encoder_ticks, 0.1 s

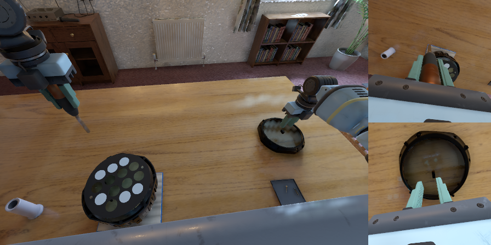R joints 70 50 -45 56 65 -87 -6, 543 -524 94, 2 4 -100, 7 -100 -4, 30. L joints 112 47 -77 99 95 -105 53, 491 259 353, 2 0 -100, 0 -100 0, 30. Torso joints 472. Base. Camera 147 -9 629, 65 -8 -75, -12 -99 0
2843,2613,1531,2687,2792,1062,1977,30,3324,2585,1168,3177,3125,858,2647,30,472,0,0,2048

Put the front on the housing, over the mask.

2864,2588,1518,2630,2763,1064,1985,30,3325,2585,1168,3177,3126,857,2647,1,472,0,0,2048
